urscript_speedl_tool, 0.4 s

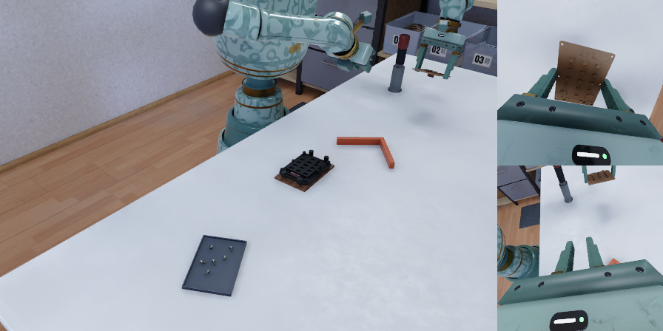R 310 481 1210, 52 63 57, 75 -2 -66, 24. L 562 552 1351, -21 95 -23, -70 2 72, 82. Base. Camera 1446, 0 55 83, 100 0 0

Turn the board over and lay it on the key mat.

speedl(in_tool([0.129, -0.027, -0.107, 0.00, 1.16, 0.04]), a=5) # right
rq_move(200) # right
speedl(in_tool([0.145, 0.063, -0.063, -0.13, 0.78, -1.05]), a=5) # left
rq_move(86) # left
set_base([0.000, 0.000, 0.000])
